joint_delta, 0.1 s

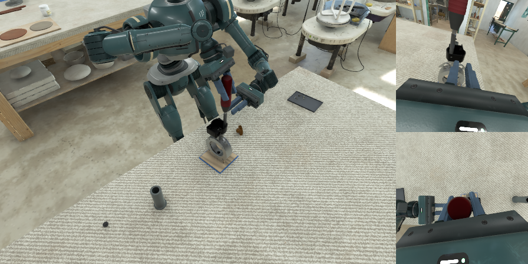R joints 122 44 -104 104 -88 73 -131, 530 -165 343, 49 10 -87, 20 -98 1, 35. L joints 45 15 -45 87 -80 54 -56, 487 -101 208, 0 -98 -20, -100 0 0, 16. Torso joints 358. Base. Camera 973 -618 836, -56 40 -73, 63 78 -5

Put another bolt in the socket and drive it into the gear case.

R504500484501506487500465 L500500500499500500500500 B500500500
